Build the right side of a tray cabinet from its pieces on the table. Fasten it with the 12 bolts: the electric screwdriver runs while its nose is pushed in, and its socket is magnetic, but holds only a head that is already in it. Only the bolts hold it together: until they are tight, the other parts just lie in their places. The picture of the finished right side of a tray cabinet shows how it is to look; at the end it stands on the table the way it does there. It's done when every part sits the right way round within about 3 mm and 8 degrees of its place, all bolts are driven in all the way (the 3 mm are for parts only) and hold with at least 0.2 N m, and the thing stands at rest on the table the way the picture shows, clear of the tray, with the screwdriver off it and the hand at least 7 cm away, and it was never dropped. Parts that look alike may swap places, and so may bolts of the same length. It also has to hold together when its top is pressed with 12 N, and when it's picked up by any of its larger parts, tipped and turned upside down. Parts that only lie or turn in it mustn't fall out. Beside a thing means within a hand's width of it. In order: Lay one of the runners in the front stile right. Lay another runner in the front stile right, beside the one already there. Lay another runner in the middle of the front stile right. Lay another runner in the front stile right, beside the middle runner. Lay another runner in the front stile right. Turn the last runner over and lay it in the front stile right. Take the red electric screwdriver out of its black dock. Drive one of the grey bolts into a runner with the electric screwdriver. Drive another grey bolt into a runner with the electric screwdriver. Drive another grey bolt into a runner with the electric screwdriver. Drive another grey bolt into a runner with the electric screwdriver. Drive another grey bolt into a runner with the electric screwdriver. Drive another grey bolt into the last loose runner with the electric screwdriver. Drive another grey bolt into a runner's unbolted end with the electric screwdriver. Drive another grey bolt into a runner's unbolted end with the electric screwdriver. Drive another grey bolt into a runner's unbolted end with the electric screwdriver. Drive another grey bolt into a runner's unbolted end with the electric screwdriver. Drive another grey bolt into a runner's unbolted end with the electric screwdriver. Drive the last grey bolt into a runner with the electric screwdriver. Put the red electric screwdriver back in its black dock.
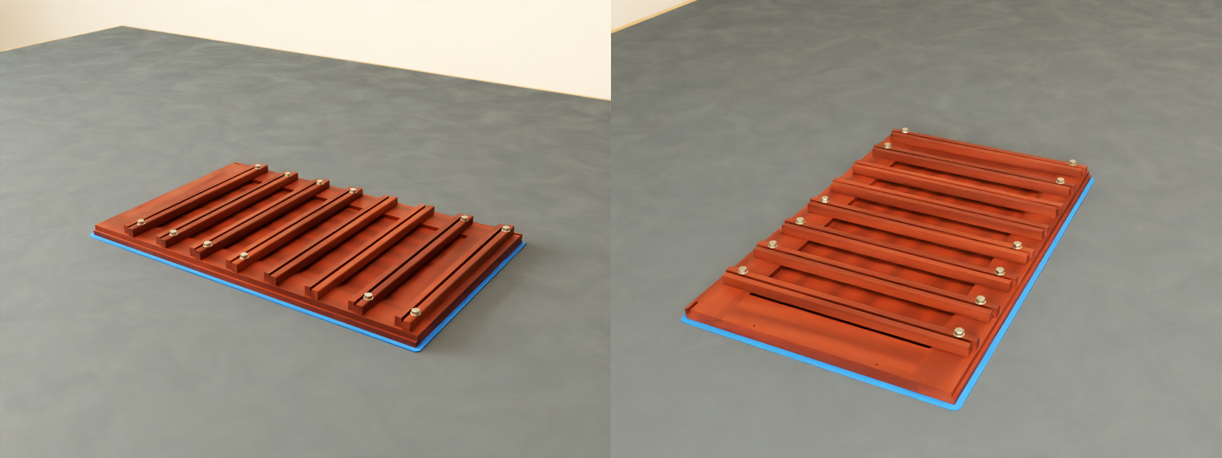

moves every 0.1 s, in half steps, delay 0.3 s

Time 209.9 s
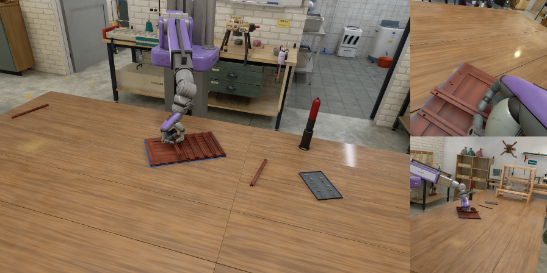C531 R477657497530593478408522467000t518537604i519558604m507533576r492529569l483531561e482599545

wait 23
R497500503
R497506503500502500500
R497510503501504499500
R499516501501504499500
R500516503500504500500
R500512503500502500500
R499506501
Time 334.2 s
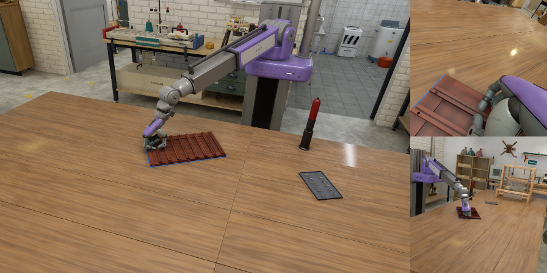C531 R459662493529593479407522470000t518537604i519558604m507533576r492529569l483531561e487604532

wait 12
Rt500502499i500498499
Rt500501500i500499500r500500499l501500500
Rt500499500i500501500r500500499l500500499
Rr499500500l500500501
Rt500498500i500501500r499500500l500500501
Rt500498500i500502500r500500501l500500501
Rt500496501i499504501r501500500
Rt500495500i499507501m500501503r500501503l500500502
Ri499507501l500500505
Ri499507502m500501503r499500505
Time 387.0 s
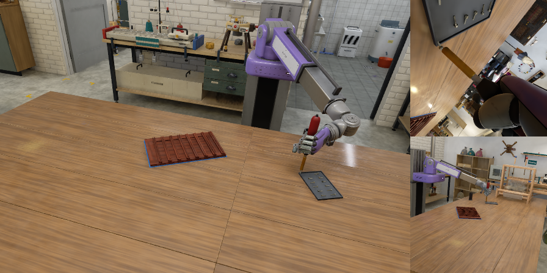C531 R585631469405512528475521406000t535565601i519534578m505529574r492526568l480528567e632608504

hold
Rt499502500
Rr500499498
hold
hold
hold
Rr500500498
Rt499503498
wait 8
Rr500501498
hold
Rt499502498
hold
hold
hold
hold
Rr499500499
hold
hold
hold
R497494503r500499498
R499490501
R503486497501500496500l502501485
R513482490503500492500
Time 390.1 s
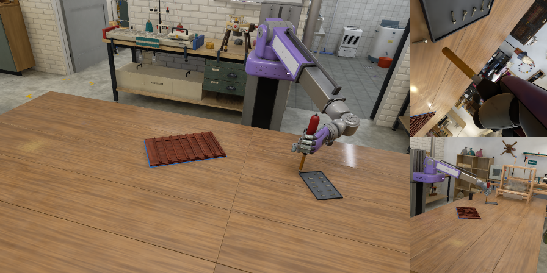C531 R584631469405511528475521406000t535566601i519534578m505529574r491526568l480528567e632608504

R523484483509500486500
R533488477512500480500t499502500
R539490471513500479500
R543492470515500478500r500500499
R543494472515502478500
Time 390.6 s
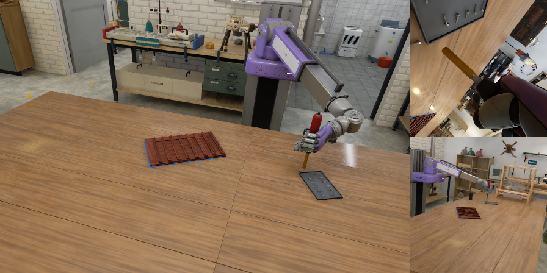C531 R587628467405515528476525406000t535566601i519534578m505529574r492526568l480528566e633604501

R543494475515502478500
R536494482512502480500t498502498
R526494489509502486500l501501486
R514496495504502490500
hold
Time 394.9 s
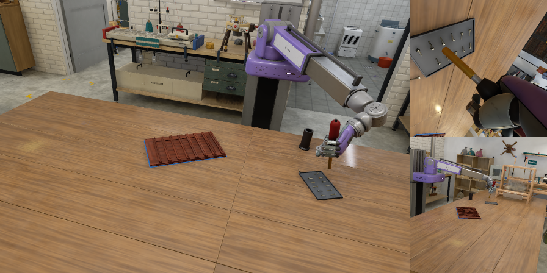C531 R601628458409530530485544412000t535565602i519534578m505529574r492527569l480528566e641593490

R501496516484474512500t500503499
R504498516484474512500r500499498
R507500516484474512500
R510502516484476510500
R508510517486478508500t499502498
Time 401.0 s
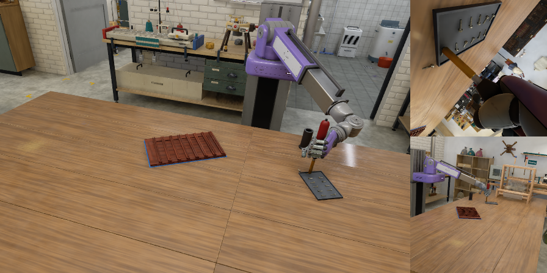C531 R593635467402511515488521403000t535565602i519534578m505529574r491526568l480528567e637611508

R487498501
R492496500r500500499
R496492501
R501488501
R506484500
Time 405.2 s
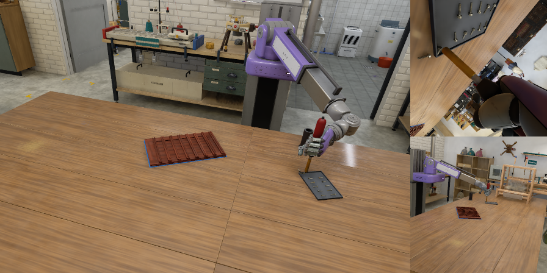C531 R591634467402510515488521403000t535565602i519534578m505529574r491526568l480528566e636611508

R489500503
R490496504r500499498
R491494503
R493488501
R491486503
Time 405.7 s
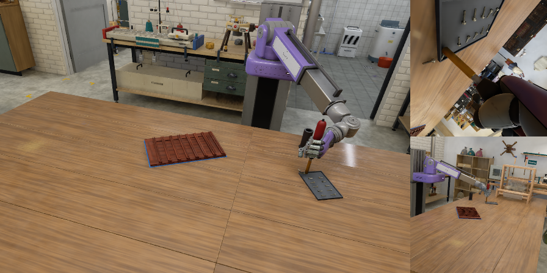C531 R590635467402510515487521403000t535565602i519534578m505529574r492526568l480528566e635612508

R487486504
R484488504r500500499
R484490504
R484492504
R487496504
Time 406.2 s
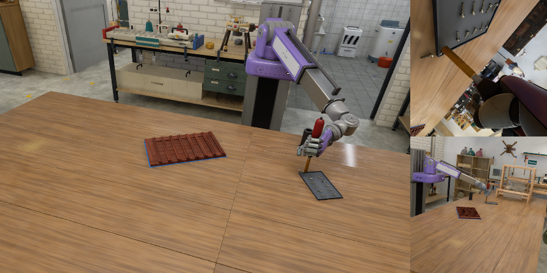C531 R588633467402511515488522403000t535565602i519534578m505529574r492526568l480528566e633609509

hold
R494498503
R496494501
R496492501
R492490500
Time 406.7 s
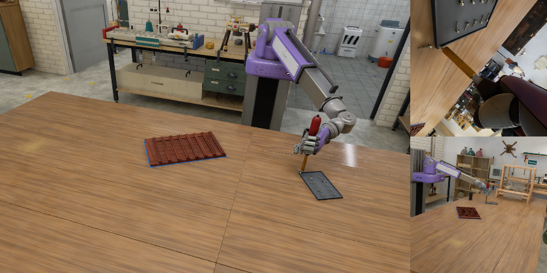C531 R586632468402511515488521403000t535565602i519534578m505529574r492526568l480528566e631609509

R487492498r500501499
R487494498
hold
hold
R499498501
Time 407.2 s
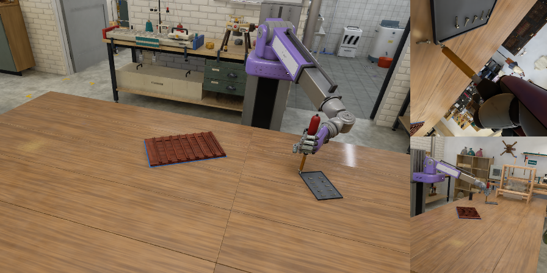C531 R584631467402511515487521403000t535565602i519534578m505529574r492526568l480528566e630608509

Rr500500498
hold
hold
Rr500499498
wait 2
Rr499500499
hold
R500496503
R503496503t499501500
R506496503
R507496502
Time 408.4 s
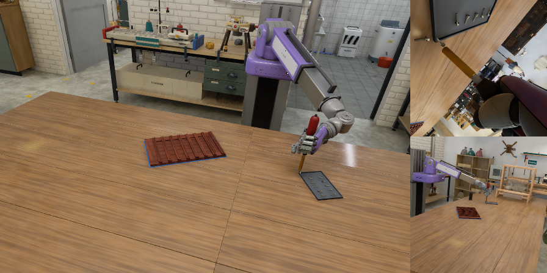C531 R584631467402510515488521403000t535565602i519534578m505529574r491526568l480528566e629608509

R506496503t499502499
hold
hold
hold
Rr500500498
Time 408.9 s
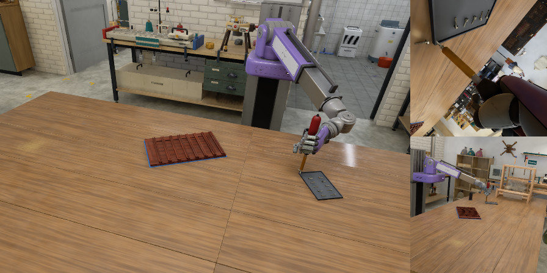C531 R585631467402510515488521403000t535565602i519534578m505529574r491526568l480528566e630608509

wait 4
Rt499502498
hold
hold
R499498501
hold
R499500501
hold
R499500501r500500499
hold
R499500501t499502500
hold
hold
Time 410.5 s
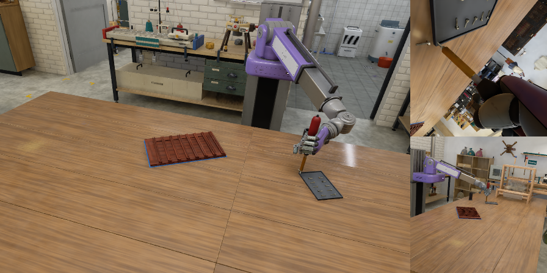C531 R585632467402510515487521403000t535566601i519534578m505529574r492526568l480528566e631609509

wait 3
Rt498502498
hold
R499498501
hold
R499500501l502501486
hold
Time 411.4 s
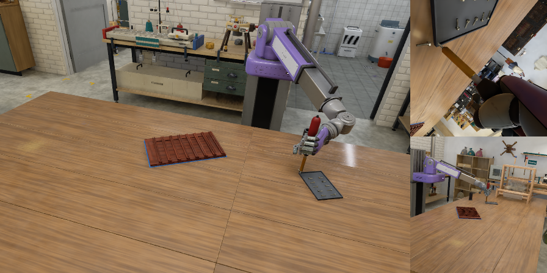C531 R585632467402510515488521403000t535565601i519534578m505529574r492526568l480528566e631609509

hold
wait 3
Rt499501500
R499498504
hold
R499492501
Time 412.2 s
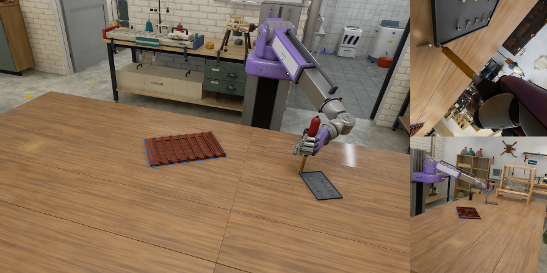C531 R585632467402510515488521403000t535565601i519534578m505529574r492526568l481528566e630609509

R499488501
R496486501
R491488503t499502499
Rl502501487
hold
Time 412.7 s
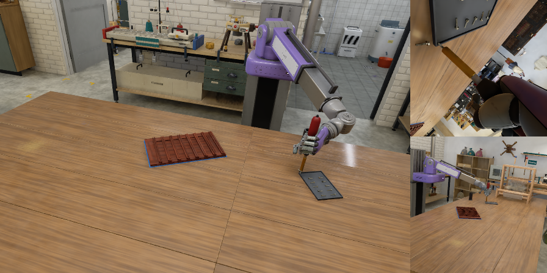C531 R585631467402511515488521403000t535565602i519534578m505529574r492526568l481528566e630609509

hold
hold
hold
hold
Rr500500498
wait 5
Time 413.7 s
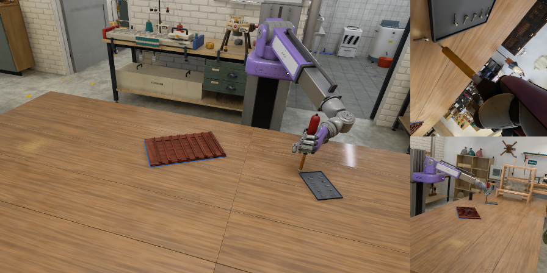C531 R584631467402510515488521403000t535565602i519534578m505529574r492526568l481528567e630608509

hold
hold
Rt499502498
hold
Rl501501487
hold
hold
Rt499502500r499500499
hold
Rl502501487
Rt499502499
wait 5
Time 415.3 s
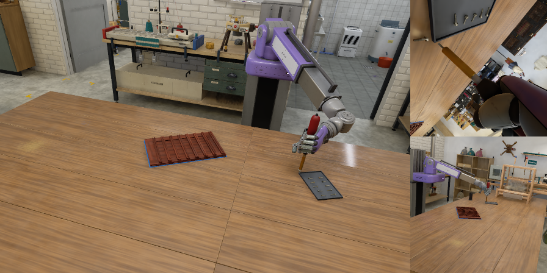C531 R584631467402510515488521403000t535565602i519534578m505529574r491526568l480528567e630608509

Rr500499498
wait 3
R497496503
R496490501r500500498
R493482504
R477476511499506499500
R456470520499510499500t498501498r500500499
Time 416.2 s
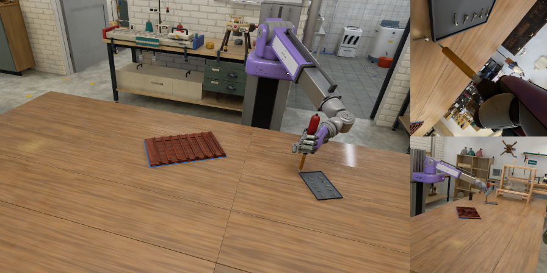C531 R584631467402510515488521403000t535565602i519534578m505529574r491526568l480528567e630608509

R433470531499518499500
R420472541501522499500
R411476549501526499500i500499498
R408478555500526500500t499502500
R410480556499526499500
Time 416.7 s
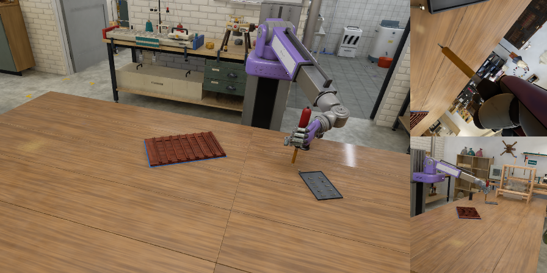C531 R572624473404511525477521405000t535565601i519534577m505529574r492526568l480528567e621602510

R413482556499526499500
R413484559499528499500
R410486565500528500500
R414488569500528500500r500500498
R419490572500526500500
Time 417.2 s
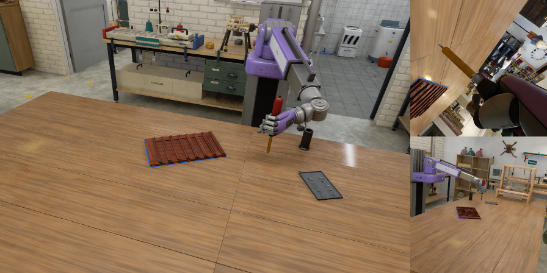C531 R553621485411511544459521411000t535565602i519534577m505529574r492526568l480528567e607599512

R425494575499528499500
R429496579499528499500
R429500582500530500500
R429502582500530500500r500501499
R432506585499530499500
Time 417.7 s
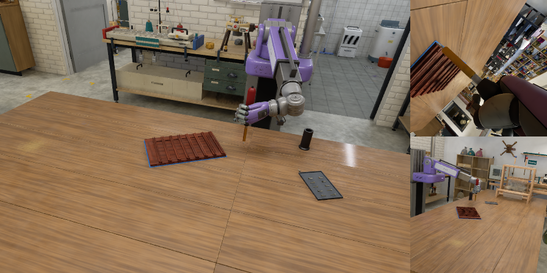C531 R531619506425511565438521425000t535565602i519534577m505529574r492526568l480528567e587597518

R439508587499530499500
R443510591499532499500
R446514588500530500500r500500498
R453516584500528500500
R463516577500526500500
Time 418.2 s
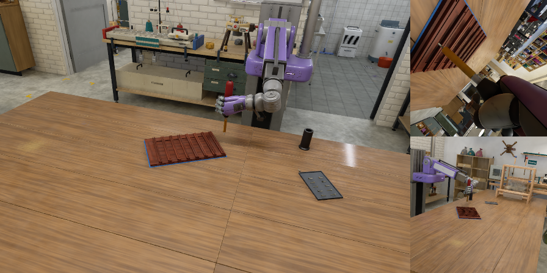C531 R516621527444511582421521443000t535565602i519534577m505529574r492527569l481528567e571598526

R476518553499518499500r499499498
R487522532499510499500
R494520514
R499512504l501501487
R500504500
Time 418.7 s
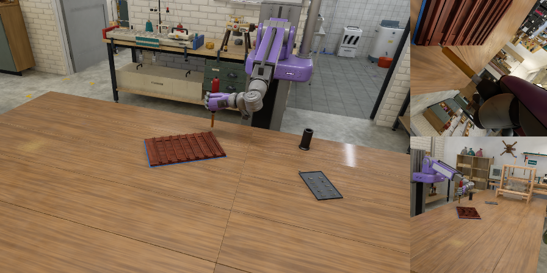C531 R509626543460511591412522458000t535565602i519534577m505529574r491526568l480528567e560602532

Rr500500499
hold
hold
hold
Rl502501486
hold
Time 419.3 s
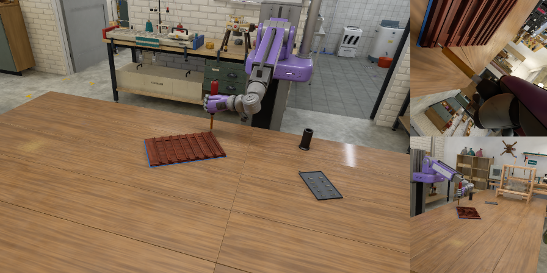C531 R508627544460511591412522458000t535565602i519534577m505529574r491526568l480528566e560604532

Rt500502499
hold
hold
Rt499502499
hold
hold
hold
Rr500500499
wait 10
Rr500500498
Rt498501499
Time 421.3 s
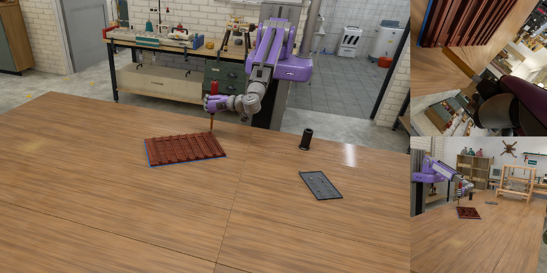C531 R508627544460511591412522458000t535565602i519534577m505529574r492526568l480528566e560604532

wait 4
Rt499502500
hold
R501500499
R504502496500502500500t499502499
R504502493r500500499
R503502494
R501502499
R501502501
R501502501
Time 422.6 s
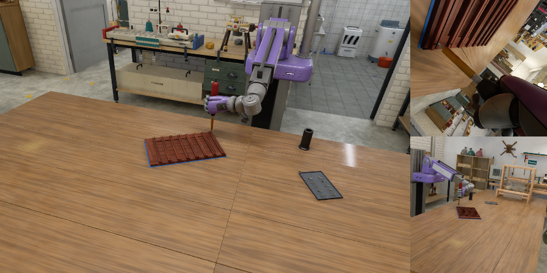C531 R509628543461510591411522459000t535565602i519534577m505529574r492526568l480528566e560605531

hold
R499500501t499502498
R499500501l502501486
hold
hold
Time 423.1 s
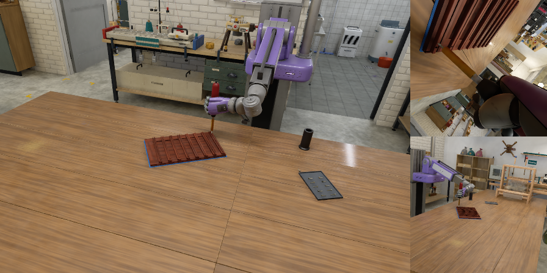C531 R510629542461510591411522459000t535565602i519534577m505529574r492526568l481528566e560605530

hold
hold
hold
hold
hold
